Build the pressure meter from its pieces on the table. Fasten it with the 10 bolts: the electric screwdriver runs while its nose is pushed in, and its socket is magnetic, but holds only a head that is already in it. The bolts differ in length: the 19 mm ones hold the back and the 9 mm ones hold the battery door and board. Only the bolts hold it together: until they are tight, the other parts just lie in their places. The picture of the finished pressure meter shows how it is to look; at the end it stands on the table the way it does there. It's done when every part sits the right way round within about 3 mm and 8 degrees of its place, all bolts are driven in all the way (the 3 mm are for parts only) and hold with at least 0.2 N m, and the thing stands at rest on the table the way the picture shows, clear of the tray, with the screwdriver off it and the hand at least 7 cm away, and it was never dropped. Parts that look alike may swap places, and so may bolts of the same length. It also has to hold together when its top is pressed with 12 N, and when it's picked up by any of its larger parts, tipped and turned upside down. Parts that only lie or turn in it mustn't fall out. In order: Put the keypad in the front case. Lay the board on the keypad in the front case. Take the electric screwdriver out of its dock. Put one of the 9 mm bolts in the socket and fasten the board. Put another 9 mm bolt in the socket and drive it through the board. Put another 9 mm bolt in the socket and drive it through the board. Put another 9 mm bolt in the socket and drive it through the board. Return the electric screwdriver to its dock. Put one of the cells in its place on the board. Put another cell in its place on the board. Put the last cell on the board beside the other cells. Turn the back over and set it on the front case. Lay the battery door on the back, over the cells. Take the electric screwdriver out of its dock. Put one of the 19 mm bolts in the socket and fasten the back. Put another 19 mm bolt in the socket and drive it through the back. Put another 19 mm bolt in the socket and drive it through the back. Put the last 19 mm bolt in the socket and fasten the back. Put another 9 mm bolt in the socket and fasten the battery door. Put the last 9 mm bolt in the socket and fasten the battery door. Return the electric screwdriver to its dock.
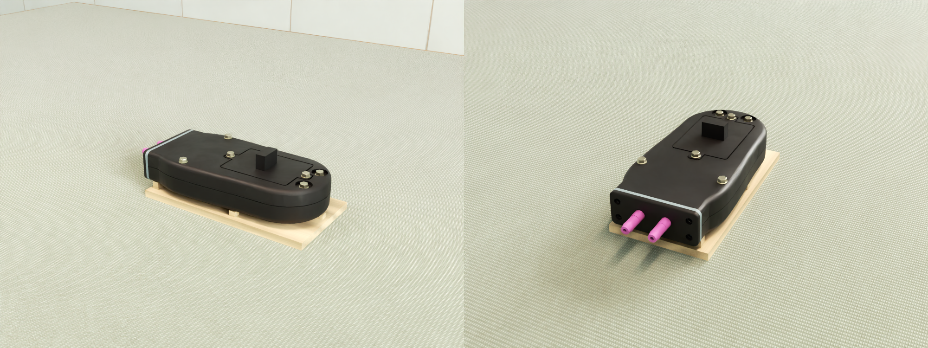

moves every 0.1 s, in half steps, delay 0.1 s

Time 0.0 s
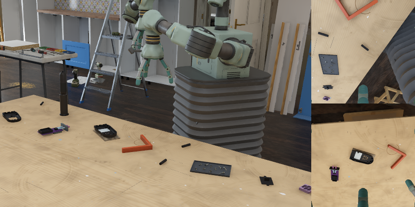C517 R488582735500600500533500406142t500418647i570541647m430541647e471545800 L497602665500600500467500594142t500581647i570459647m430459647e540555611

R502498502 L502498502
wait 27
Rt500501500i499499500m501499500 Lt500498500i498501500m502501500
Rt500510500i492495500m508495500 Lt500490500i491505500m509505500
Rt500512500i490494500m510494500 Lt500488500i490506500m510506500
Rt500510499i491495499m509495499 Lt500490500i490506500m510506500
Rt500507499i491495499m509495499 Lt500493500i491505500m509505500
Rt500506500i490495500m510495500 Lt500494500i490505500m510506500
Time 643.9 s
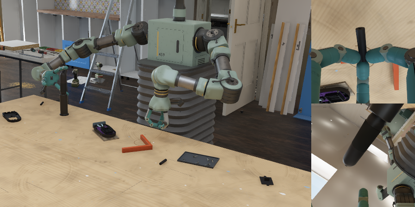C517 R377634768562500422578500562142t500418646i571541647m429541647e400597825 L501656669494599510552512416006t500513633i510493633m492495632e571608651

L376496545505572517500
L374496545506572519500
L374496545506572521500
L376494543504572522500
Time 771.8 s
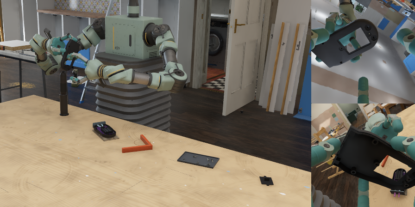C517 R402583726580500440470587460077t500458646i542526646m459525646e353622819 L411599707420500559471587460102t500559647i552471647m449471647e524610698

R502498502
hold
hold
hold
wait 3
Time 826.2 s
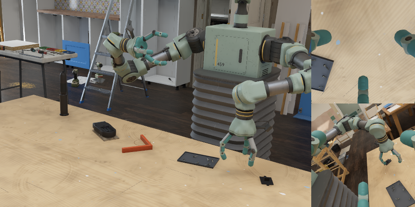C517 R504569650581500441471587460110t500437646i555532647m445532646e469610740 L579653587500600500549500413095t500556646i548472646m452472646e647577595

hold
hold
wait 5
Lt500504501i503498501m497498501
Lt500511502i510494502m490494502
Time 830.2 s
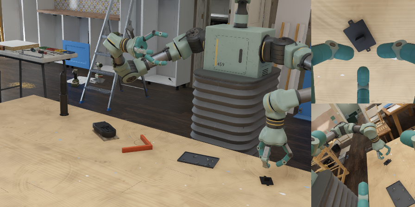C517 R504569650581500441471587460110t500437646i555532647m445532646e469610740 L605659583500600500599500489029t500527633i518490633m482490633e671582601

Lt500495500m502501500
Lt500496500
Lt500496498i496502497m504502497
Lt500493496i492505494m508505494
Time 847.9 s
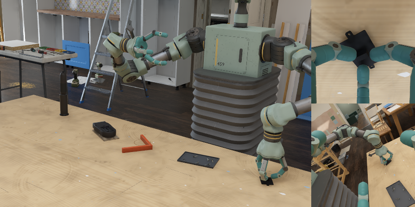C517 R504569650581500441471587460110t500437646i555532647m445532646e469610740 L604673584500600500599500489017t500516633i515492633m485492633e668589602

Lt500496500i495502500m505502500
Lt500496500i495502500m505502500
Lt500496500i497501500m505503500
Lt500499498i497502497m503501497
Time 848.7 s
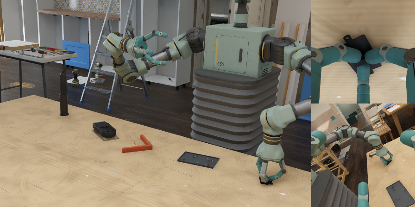C517 R504569650581500441471587460110t500437646i555532647m445532646e469610740 L604674583500600500599500489008t500512632i511495633m489494632e668589602

hold
hold
Li497500498
hold
hold
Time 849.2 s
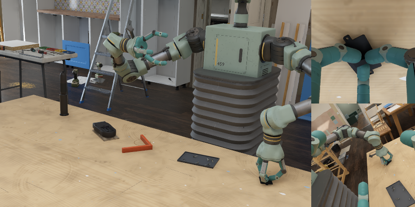C517 R504569650581500441471587460110t500437646i555532647m445532646e469610740 L604674583500600500599500489008t500512632i511495632m489494632e668589602

hold
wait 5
Li496500498
hold
hold
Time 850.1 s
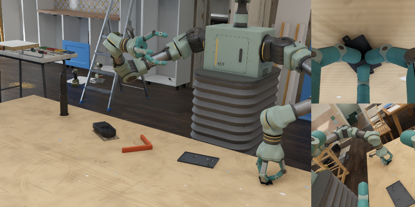C517 R504569650581500441471587460110t500437646i555532647m445532646e469610740 L604674583500600500599500489008t500512632i511494632m489494632e668589602

hold
hold
Lt500500501
hold
hold
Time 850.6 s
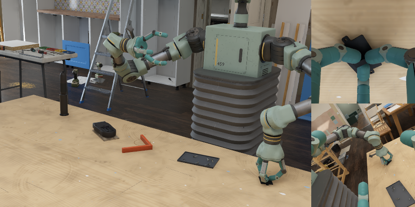C517 R504569650581500441471587460110t500437646i555532647m445532646e469610740 L604674583500600500599500489008t500512633i511494632m489494632e668589602

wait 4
Lt500499499
hold
hold
hold
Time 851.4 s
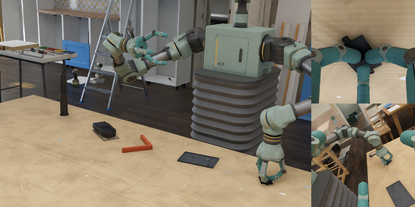C517 R504569650581500441471587460110t500437646i555532647m445532646e469610740 L604674583500600500599500489008t500512632i511494632m489494632e668589602

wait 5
Lm504501498
hold
hold
Li497500499
hold
hold
hold
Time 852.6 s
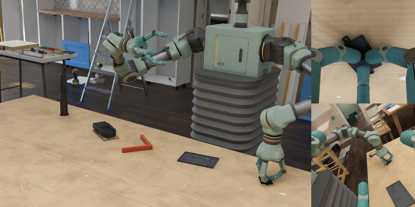C517 R504569650581500441471587460110t500437646i555532647m445532646e469610740 L604674583500600500599500489008t500512632i511494633m489494632e668589602

hold
hold
Li496501498
hold
Li497501498
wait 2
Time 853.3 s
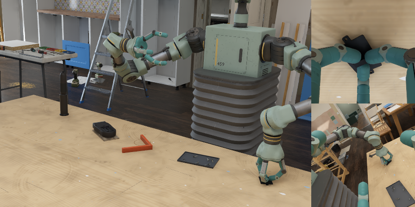C517 R504569650581500441471587460110t500437646i555532647m445532646e469610740 L604674583500600500599500489008t500512632i511494632m489494632e668589602

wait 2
L500496502
R500490502 L500484502
R500482502 L500470502
R500474502 L500448502
R503474504 L500430502
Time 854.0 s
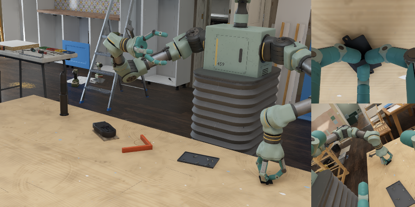C517 R504568650581500441471587459110t500437646i555532647m445532646e469609740 L604671583500600499599500489008t500512632i511494632m489494632e668588601

R503480504 L500420502
L500420502
L500430502t500501500
L500444502
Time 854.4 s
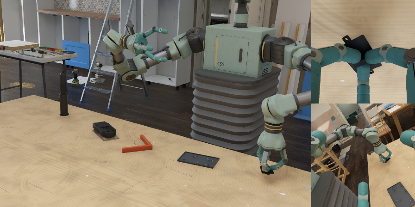C517 R504565650581500441471587460110t500437646i555532647m445532646e468608739 L604659583500600499599500489008t500512632i511494632m489494632e670582601

L500462502
Lt500499499m503501498
hold
hold
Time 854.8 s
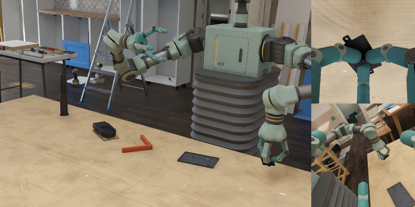C517 R504565650581500441471587460110t500437646i555532647m445532646e468608739 L604655583500600500599500489008t500512632i511495632m489495632e671581601

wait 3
Lt500499500
B500496500
B500488500
B500478500
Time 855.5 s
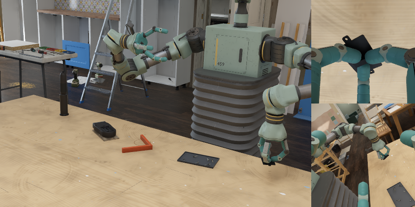C517 R504565650581500441471587460110t500437646i555532647m445532646e467608740 L604655584500600500599500489008t500512632i511494632m489495632e670580602

B500467500
B500457500
B500448500
B501441500
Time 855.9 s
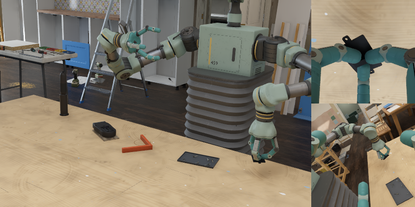C517 R492565658581500441471587460110t500437646i555532647m445532646e454608750 L592655592500600500599500489008t500512632i511494632m489495632e656580612

B501435500
B501431500
B500428500
R501496504 B500426500
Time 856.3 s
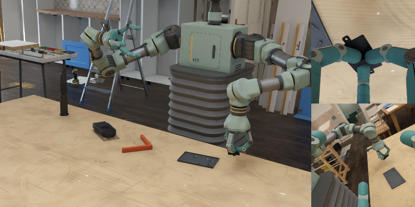C517 R468565676581500441471587460110t500437646i555532647m445532646e432608765 L568655609500600500599500489008t500512632i511494632m489495632e635580628

B501426501
B501428501
B501432500
B500437500
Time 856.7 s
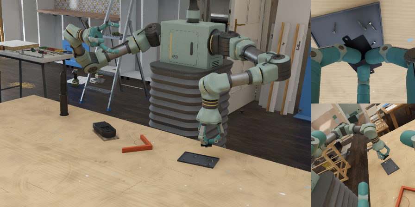C517 R447565691581500441471587459110t500437646i555532647m445532646e409608782 L548655625500600499599500490008t500512632i511494632m489495632e612580645

B500444500
B500452500
B500461500
B500471500
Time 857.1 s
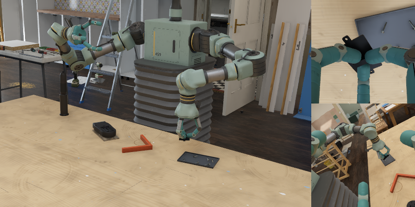C517 R428565705581500441471587459110t500437646i555532647m445532646e393608794 L528654639500600499599500489008t500512632i511494632m489495632e596580656

B500481500
hold
hold
hold
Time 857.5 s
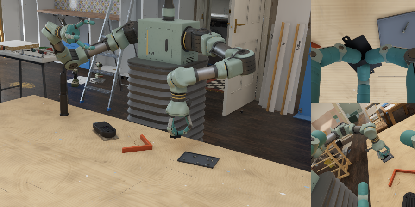C517 R424565708581500441471587459110t500437646i555532647m445532646e389608796 L524654642500600499599500489008t500512632i511494632m489495632e592581659

hold
hold
hold
hold
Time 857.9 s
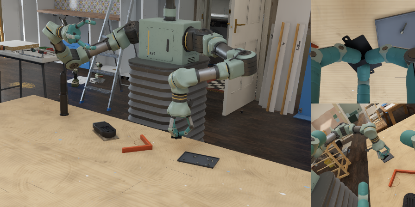C517 R425565707581500441471587460110t500437646i555532647m445532646e389608796 L525655641500600500599500489008t500512632i511494632m489495632e592580659

hold
hold
hold
hold
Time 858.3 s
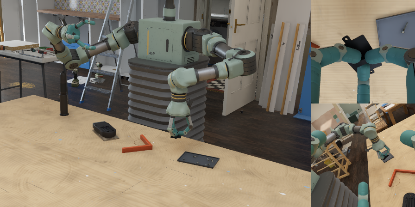C517 R425565707581500441471587460110t500437646i555532647m445532646e389608796 L525655641500600500599500489008t500512632i511494632m489495632e592580659

Lm503500499
hold
hold
hold
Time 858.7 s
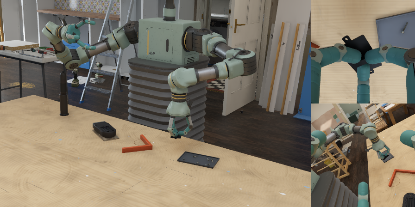C517 R425565707581500441471587459110t500437646i555532647m445532646e389608796 L525655641500600500599500489008t500512632i511494632m489494633e592580659

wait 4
L493496505500506500500
L482496514500518500500
L464496523498534500500
L447498531498552502500
L430498538498566502500
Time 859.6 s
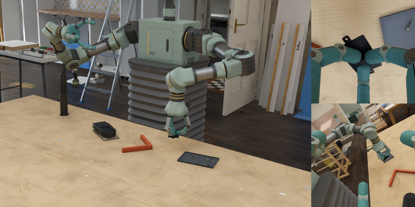C517 R425565707581500441471587460110t500437646i555532647m445532646e389608796 L521655644500600499597500476008t500512632i511494632m489494633e589581658

L416500547498578502500
L408500553498586502500
L403502556498590502500
L403500554496590503500m504501498
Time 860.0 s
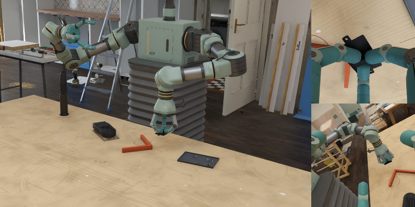C517 R425565707581500441471587460110t500437646i555532647m445532646e389608796 L508655650498600499578501438008t500512632i511494632m489494633e577581655

L403500556496590501500
L403498556496590501500i497500499e396488490
L403496558496592501500m503500498
L403496558496592501500
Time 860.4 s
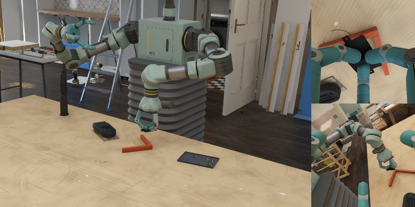C517 R425565707581500441471587460110t500437646i555532647m445532646e389608797 L492655659497600498541499409008t500512632i511494633m489494633e562580653

L403496558496590503500
L405496557496590503500
L407496555494590503500
L407496555494590501500
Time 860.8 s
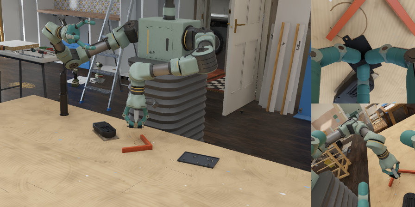C517 R425565708581500441471587459110t500437646i555532647m445532646e389608797 L477655667495600498494498400008t500512632i511494633m489494632e547578654

L409498555494590501500
L406498553494590501500
L405498553494592501500
L405498553492590502500
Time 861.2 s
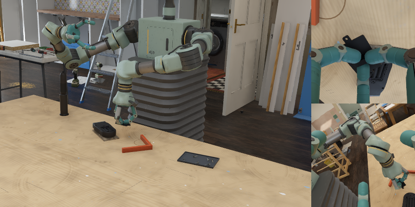C517 R425565708581500441471587459110t500437646i555532647m445532646e389608797 L463655675494600497449495414008t500512632i511494633m489494632e531576657

L406498551492586502500
L421506546494576499500
L440520536494560501500
L462534526496540501500
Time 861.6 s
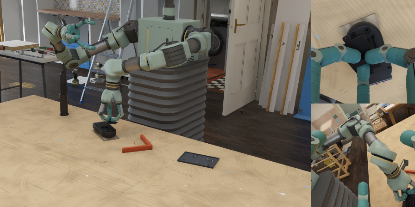C517 R424565708581500441471587459110t500437646i555532647m445532646e389608797 L448657683493600496416492446008t500512632i511494633m489494632e517575663

L481542516498522500500
L493538507
hold
hold
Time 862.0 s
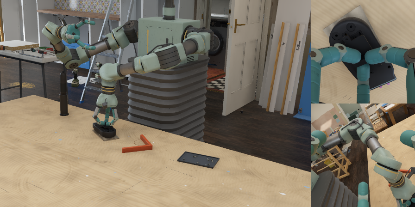C517 R425565708581500441471587459110t500437646i555532647m445532646e389608797 L447662684493600496413492452008t500512632i511494633m489494632e514579665

hold
hold
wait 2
Li496500498
hold
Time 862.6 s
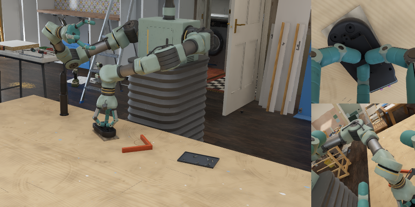C517 R425565708581500441471587459110t500437646i555532647m445532646e389608797 L447663684493600496413492452008t500512632i511494633m489494632e514579665

hold
Li497502498m503501498
hold
hold
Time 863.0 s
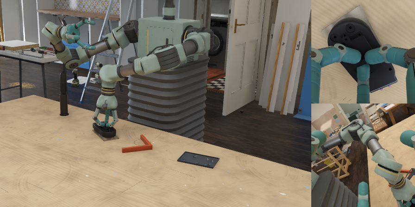C517 R425565708581500441471587459110t500437646i555532647m445532646e389608797 L447663684493600496413492452008t500511632i511494632m489494632e514579665

hold
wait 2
Li497501499
hold
hold
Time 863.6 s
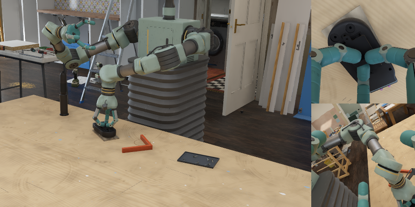C517 R425565708581500441471587459110t500437646i555532647m445532646e389608797 L447663684493600496413492452007t500511632i511495633m489494632e514579665

hold
Li497500498
hold
hold
